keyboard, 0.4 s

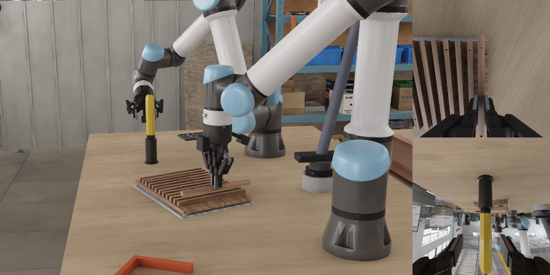R -215 384 2002, 14 35 -93, 99 1 15, 62. L 25 454 1461, -2 100 -1, 50 0 -86, 9. Camera 539, 0 23 97, 100 0 0

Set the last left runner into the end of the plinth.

L> d1 f10 s2 i3 j2 x9
